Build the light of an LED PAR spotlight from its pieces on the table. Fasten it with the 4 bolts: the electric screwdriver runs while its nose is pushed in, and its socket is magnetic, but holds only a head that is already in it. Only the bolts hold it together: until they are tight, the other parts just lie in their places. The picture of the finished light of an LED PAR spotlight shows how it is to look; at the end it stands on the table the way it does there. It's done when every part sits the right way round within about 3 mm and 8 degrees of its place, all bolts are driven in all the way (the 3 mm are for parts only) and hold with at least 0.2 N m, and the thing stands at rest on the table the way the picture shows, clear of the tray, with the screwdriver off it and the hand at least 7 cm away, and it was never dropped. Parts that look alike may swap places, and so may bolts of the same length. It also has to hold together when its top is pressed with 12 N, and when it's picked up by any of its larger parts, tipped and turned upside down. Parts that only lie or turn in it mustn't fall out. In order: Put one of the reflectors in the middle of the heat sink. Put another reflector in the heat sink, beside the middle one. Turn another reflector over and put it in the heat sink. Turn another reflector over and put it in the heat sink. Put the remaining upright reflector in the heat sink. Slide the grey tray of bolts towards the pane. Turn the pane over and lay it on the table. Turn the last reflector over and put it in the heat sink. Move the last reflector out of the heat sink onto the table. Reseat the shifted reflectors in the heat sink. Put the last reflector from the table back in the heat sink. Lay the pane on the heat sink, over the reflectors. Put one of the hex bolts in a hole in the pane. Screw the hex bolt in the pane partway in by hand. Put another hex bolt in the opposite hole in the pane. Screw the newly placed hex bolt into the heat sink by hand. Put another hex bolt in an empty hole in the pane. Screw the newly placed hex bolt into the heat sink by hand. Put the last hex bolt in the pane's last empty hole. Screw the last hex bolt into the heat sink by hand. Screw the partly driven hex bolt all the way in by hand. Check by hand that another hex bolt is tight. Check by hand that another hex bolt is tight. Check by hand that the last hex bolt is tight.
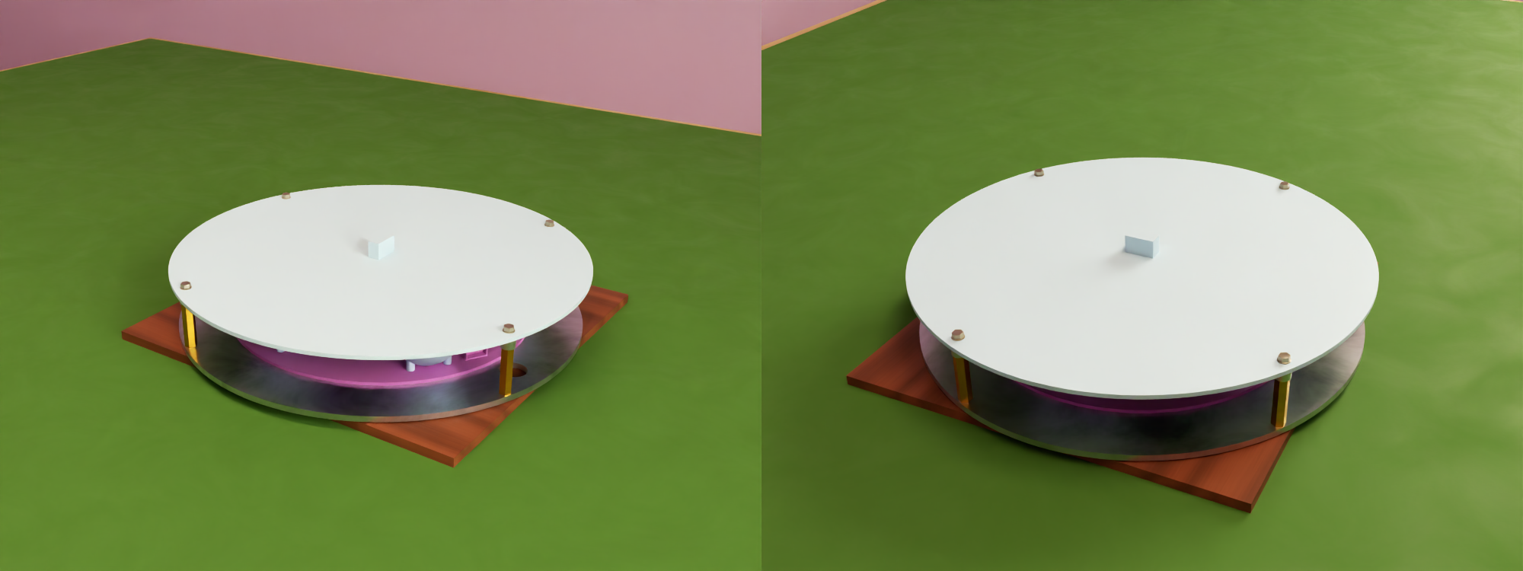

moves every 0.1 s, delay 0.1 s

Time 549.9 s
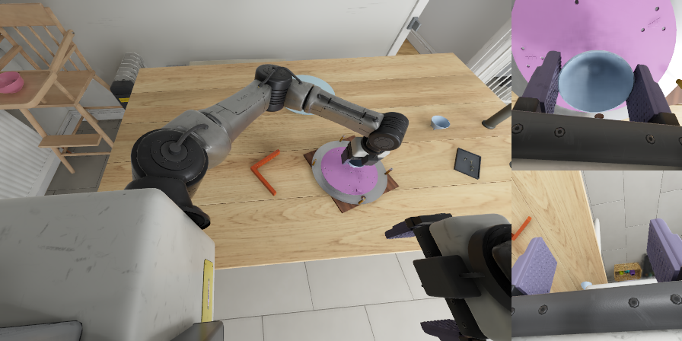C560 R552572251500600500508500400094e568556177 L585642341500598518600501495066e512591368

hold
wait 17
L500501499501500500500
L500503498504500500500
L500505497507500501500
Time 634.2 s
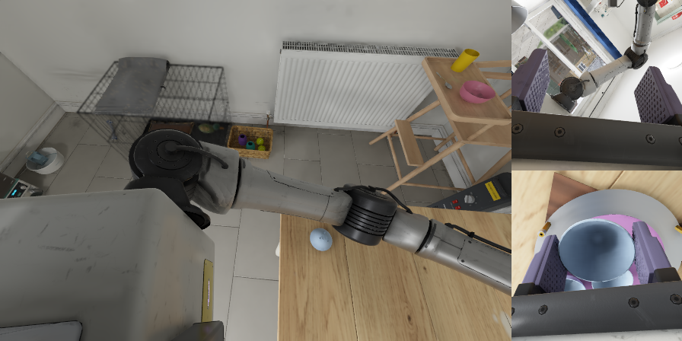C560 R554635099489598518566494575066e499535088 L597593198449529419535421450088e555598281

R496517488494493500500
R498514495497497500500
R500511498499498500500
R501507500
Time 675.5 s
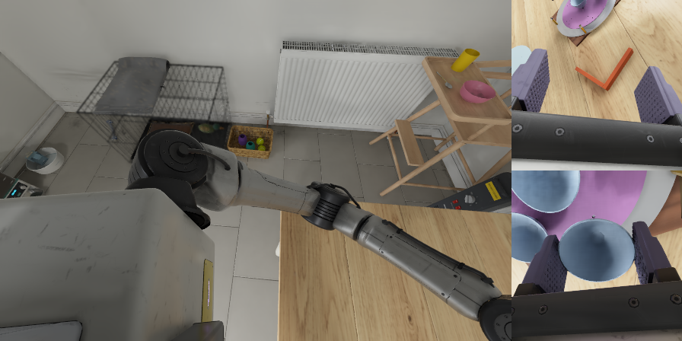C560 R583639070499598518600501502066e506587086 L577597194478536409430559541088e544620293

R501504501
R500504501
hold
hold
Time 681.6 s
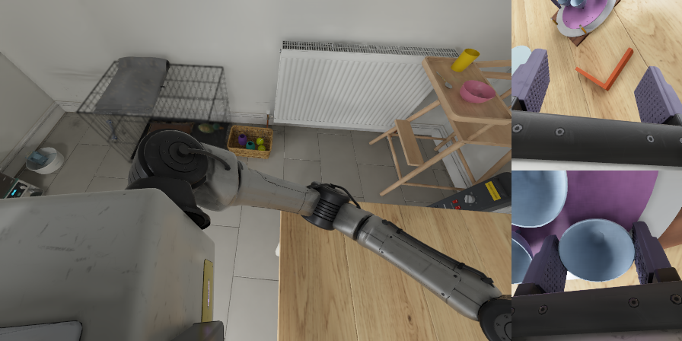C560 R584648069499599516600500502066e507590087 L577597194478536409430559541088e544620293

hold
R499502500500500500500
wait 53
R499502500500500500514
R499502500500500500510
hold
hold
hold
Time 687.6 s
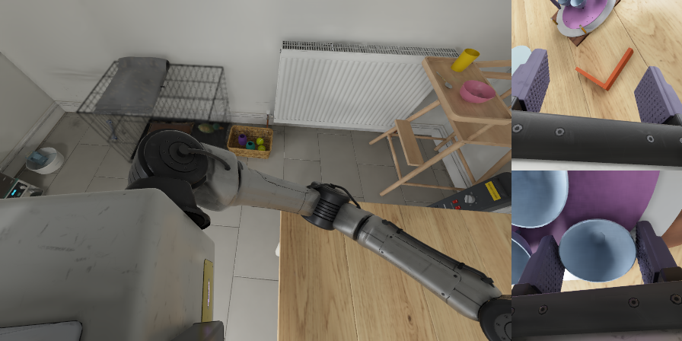C560 R583648069499599516600500502076e507590087 L577597194478536409430559541088e544620293

hold
R500497500
R500489501 L500499500
R498479504 L500497500
R494470511 L501496500
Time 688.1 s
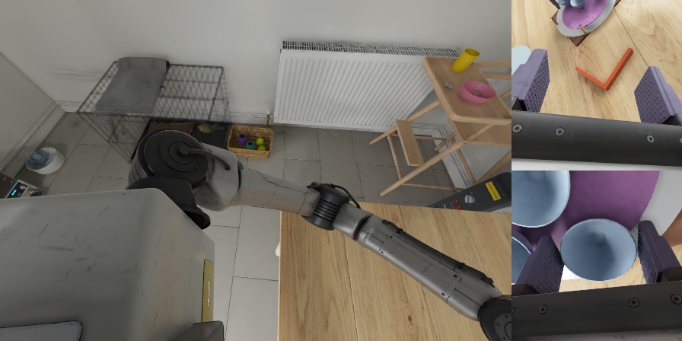C560 R583646069499599516600500502076e506588086 L577597194478536409430559541088e544620293

R487468520 L500495500
R480474530 L500495500
R476482537 L499495500
R475487542 L500494500
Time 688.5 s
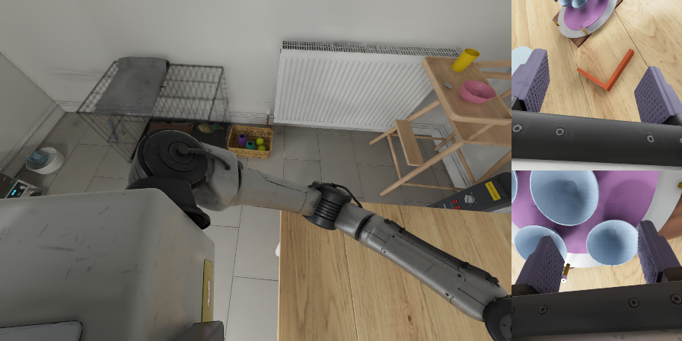C560 R577634079500599516600500502076e495577081 L577595194478536409430559541088e545619293

R475488543 L500493500
R475489543 L500492499
R474489543 L500492499
R474488543 L500493500
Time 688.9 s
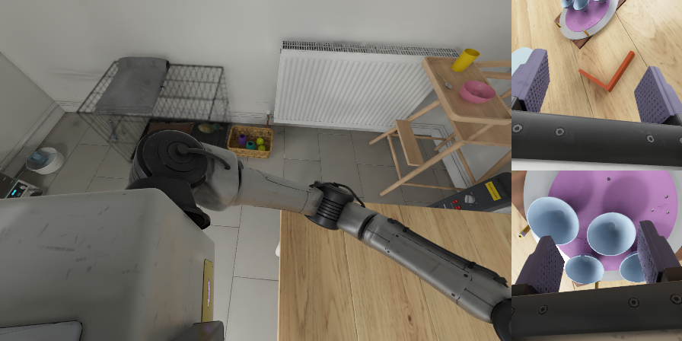C560 R567629096500599516600500502076e487566079 L577592194478536409430559541088e546617292

R474486543 L500493500
R474486543 L500494500
R474487543 L500494499
R475487541 L500495500
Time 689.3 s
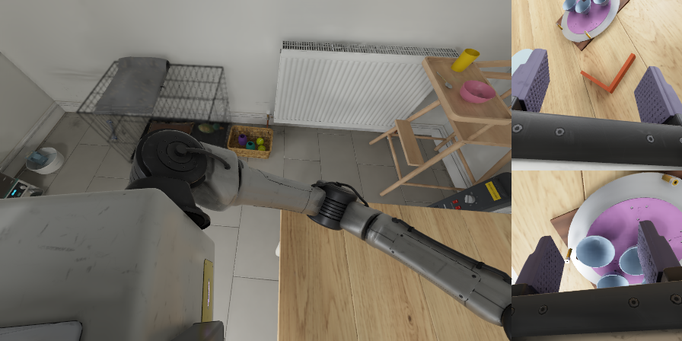C560 R556623114499599516600500502076e482558079 L577589194478536410430559541088e547616292

R478487537 L500495500
R483489529 L500496500
R488493521 L500497500
R494497511
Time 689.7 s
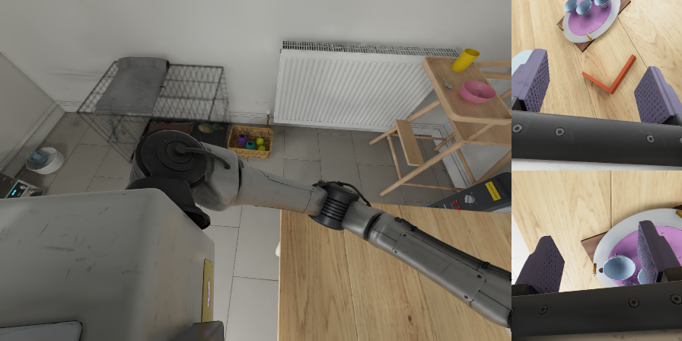C560 R548619128500599516600500502076e480555080 L577587194478536410430559541088e548615291

hold
hold
hold
hold
hold
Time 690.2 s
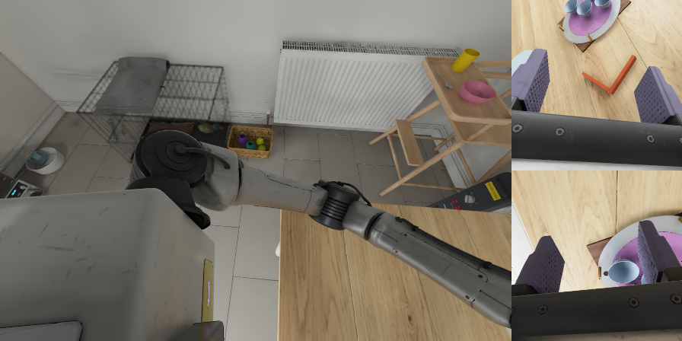C560 R547618129499599516600500502076e480555080 L577587194478536409430559541088e548615291

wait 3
B500499498
B501499494
B502500490
B503500485
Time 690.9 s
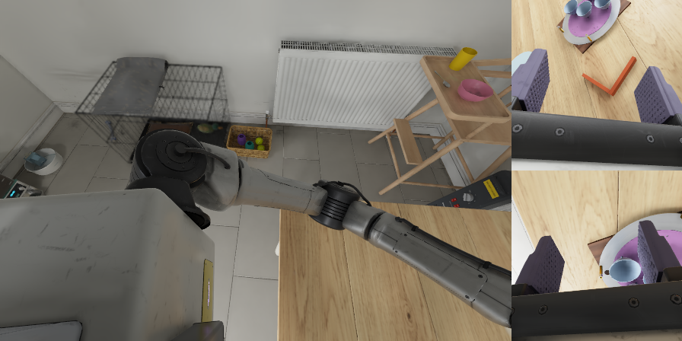C560 R547618129499599516600500502076e480555080 L577587194478536409430559541088e548615292

B503500480
B504499476
L500500500 B505499472
B507499467
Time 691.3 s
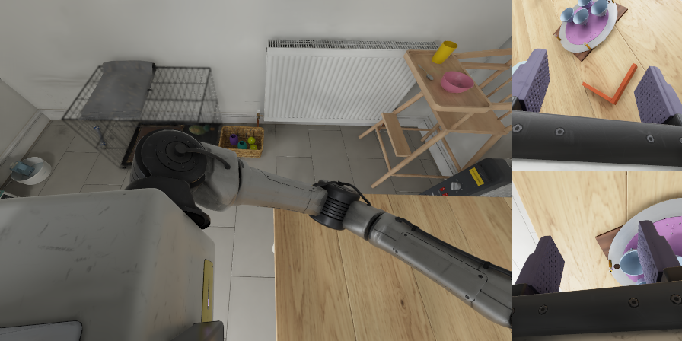C560 R547618129499599516600500502076e480555080 L577587194478536409430559541088e548615292

B508500462
B510500458
B511499454
B513499451
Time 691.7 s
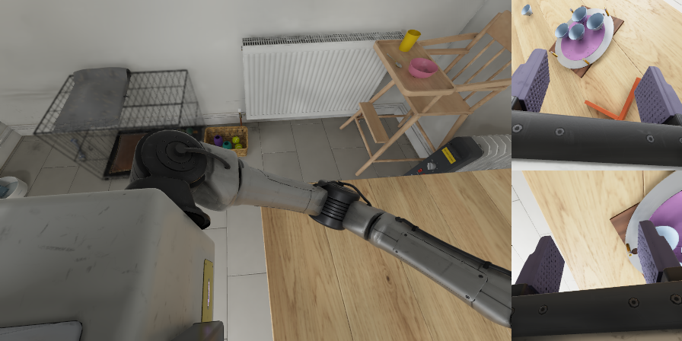C560 R547618130499599517600500502076e480555079 L577587194478536410430558541088e548615291

B515501447
B518502443
B520502439
B523503436
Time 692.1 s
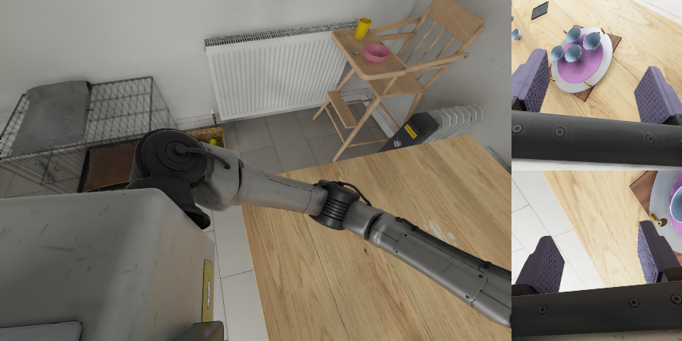C560 R547618130499599517600500502076e480555079 L577587194478536410430558541088e548615291

B525505433
B527507429
B529509426
B532511423
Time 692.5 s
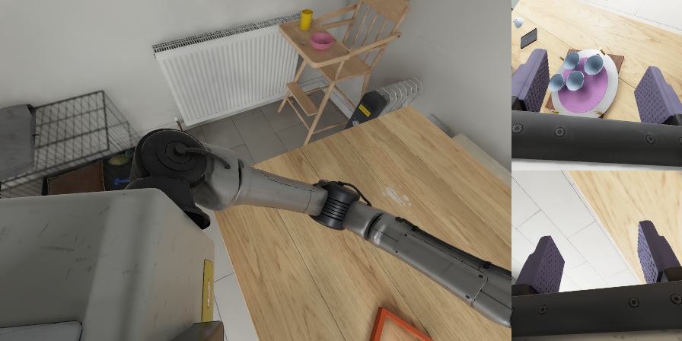C560 R547618129499599517600500502076e480555079 L577587194478536410430558541088e548615291

B534514421
B535517420
B536521417
B537524416
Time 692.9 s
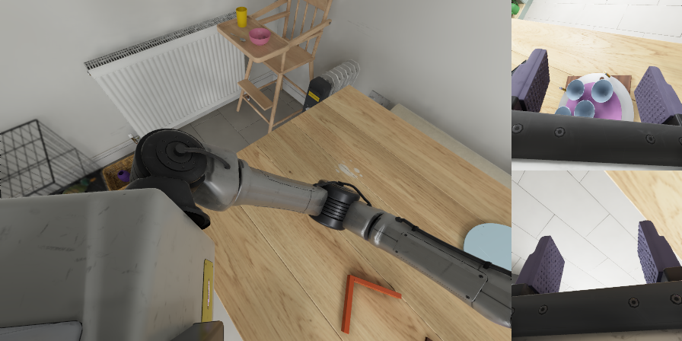C560 R547618129500599517600500502076e480555080 L577587194478536410430559541088e548615292

B538527413
B538531412
B536535410
B535538410
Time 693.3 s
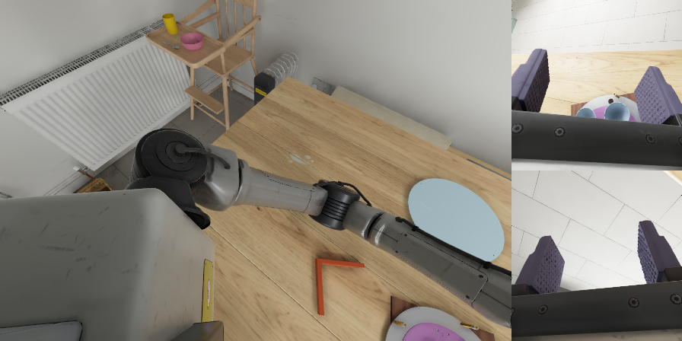C560 R547618129500599517600500502076e480555080 L577587194478536410430559541088e548615291

B533541409
B531543409
B529546408
B525548408
